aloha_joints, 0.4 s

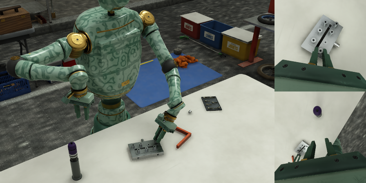R joints 57 91 -51 127 127 -110 -45, 329 -411 292, 0 0 -100, -90 -44 0, 32. L joints 51 1 -61 54 91 -76 137, 480 -80 50, -10 -55 -83, -99 17 0, 15. Torso joints 374. Base. Camera 1320 -991 1132, -62 57 -54, 68 73 -1
[0.889, 0.012, -1.062, 0.939, 1.590, -1.329, 2.399, 0.14, 1.002, 1.591, -0.892, 2.208, 2.209, -1.920, -0.785, 0.29, 0.374, 0.000, 0.000, 0.000]

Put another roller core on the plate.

[0.886, 0.011, -1.063, 0.935, 1.586, -1.324, 2.392, 0.00, 1.002, 1.592, -0.892, 2.208, 2.209, -1.920, -0.786, 0.29, 0.374, 0.000, 0.000, 0.000]
